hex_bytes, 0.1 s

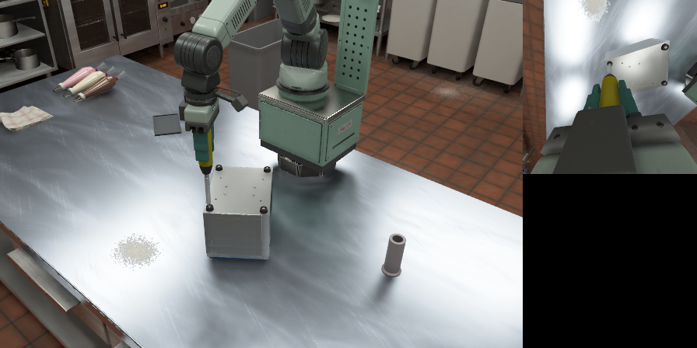R -124 576 930, -1 100 0, 18 0 98, 32. Camera 892, 0 57 82, 100 0 0

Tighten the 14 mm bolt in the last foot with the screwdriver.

7F87FE801800800800FF2
